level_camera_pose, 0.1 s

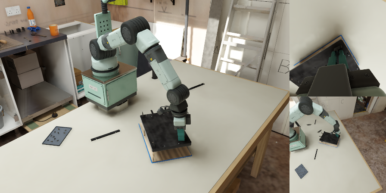R 145 747 922, 10 99 -1, -17 1 -99, 12. Camera 838, -2 50 87, 100 3 0
R536687480510599499483501401012

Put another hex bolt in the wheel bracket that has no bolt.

R536685481
